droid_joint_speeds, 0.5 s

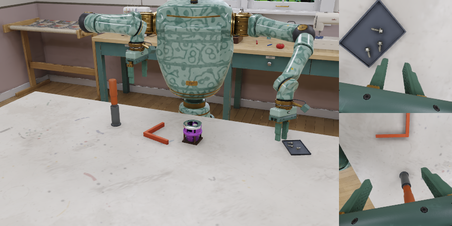R joints 109 48 -94 116 -119 110 -41, 440 -200 242, 0 -1 -100, 96 -28 0, 96. L joints 100 56 -122 85 104 -60 -88, 542 402 49, 17 0 -99, 70 -70 12, 30. Torso joints 292. Base. Camera 1846 183 705, -90 -16 -40, -17 99 -1

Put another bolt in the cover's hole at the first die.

[0.00, 0.00, 0.00, 0.00, 0.00, 0.00, 0.00, 0.12, -0.16, -0.14, 0.09, -0.63, 0.56, -0.35, -0.30, 0.73, 0.000, 0.000, 0.000, 0.000]
